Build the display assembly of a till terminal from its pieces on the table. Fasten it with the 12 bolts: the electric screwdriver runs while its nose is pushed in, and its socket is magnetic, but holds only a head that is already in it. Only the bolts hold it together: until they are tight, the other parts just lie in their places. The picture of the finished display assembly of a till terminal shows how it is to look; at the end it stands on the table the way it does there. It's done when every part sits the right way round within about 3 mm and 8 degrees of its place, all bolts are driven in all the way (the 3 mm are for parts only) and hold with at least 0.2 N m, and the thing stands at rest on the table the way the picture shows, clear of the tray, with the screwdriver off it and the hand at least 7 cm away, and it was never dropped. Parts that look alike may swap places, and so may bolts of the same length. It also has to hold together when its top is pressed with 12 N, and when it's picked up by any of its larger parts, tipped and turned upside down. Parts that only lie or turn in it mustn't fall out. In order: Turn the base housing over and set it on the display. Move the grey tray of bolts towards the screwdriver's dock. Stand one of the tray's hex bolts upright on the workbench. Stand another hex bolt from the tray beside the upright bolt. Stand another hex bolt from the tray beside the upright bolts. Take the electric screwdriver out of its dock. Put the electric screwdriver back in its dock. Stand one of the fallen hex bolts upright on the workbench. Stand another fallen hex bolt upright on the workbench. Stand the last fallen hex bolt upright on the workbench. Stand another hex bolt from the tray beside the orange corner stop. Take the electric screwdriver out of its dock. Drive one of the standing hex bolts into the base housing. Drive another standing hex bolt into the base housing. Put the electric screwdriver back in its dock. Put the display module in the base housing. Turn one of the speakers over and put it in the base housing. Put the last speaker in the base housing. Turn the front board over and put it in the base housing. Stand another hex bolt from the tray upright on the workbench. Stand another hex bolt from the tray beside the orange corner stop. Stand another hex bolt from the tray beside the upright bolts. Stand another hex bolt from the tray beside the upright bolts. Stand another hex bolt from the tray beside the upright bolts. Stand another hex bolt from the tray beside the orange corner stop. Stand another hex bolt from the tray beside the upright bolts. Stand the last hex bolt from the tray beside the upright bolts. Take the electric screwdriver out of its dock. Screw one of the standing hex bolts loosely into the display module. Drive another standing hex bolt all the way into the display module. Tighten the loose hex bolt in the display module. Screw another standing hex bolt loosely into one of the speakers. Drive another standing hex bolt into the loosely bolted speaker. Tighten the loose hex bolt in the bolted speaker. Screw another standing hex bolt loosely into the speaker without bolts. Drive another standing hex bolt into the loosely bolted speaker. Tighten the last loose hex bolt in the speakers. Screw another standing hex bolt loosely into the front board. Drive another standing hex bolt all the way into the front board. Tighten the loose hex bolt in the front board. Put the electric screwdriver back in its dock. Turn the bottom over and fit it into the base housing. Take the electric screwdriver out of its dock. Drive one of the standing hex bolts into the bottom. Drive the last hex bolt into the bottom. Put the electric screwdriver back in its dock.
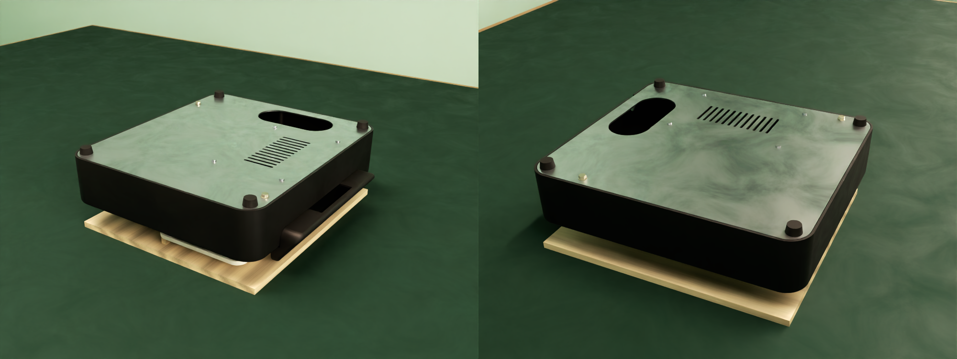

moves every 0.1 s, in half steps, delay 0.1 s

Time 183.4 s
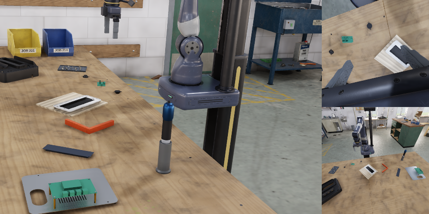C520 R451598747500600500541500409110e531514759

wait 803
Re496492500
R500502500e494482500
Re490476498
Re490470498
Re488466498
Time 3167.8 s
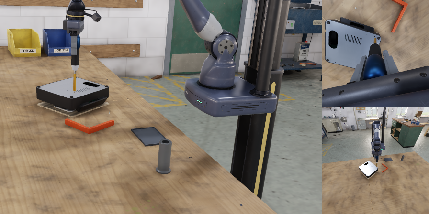C520 R425604674499600500502500400035e506523692

hold
hold
hold
hold
hold
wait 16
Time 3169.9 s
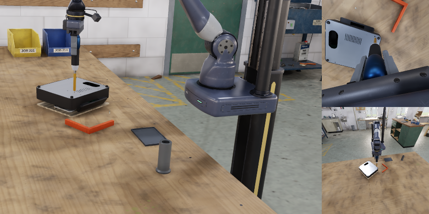C520 R425604674499600500502500400035e506523692

hold
hold
hold
hold
hold
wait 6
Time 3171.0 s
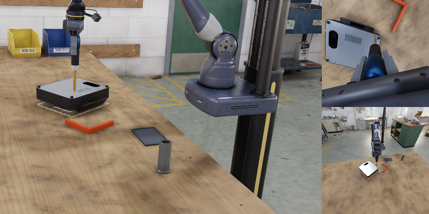C520 R425604674499600500502500400035e506523692

hold
hold
hold
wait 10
R504502500
R508506500
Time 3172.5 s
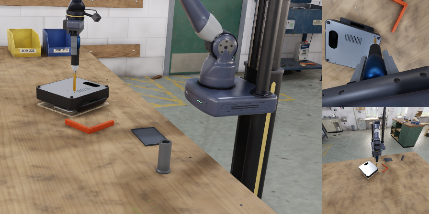C520 R425604674499600500502500400035e506523692

R508510502
R506510502
R502508502
hold
hold
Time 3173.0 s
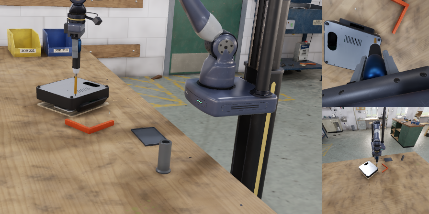C520 R426607674499600500502500400035e506523692

hold
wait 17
R502498500
R502500500
R504502500
R504502502
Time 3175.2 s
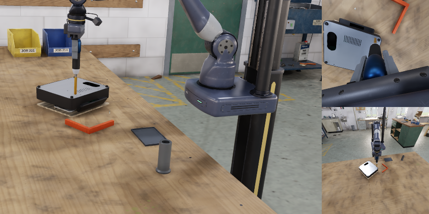C520 R426607674499600500502500400035e506523692

R502500502
R502500502
R502500502
hold
hold
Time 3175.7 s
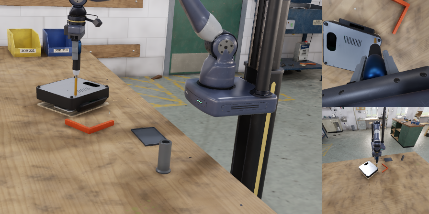C520 R426608674499600500502500400035e506524692

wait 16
R502498500
hold
R502500500
R502502502
R502502502
hold
hold
